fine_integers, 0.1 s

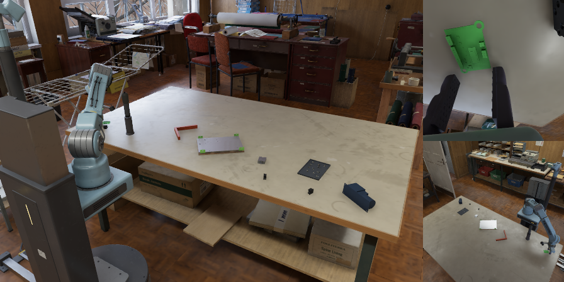R 502 460 780, 0 0 -100, -82 -57 0, 42. Base. Camera -699 -1091 1543, 76 48 -44, 53 -85 -2
50241,45950,77964,-27812,14590,-16,4205,0,0,0

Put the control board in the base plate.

50166,45830,79864,-27813,14594,-15,4204,1,-5,0
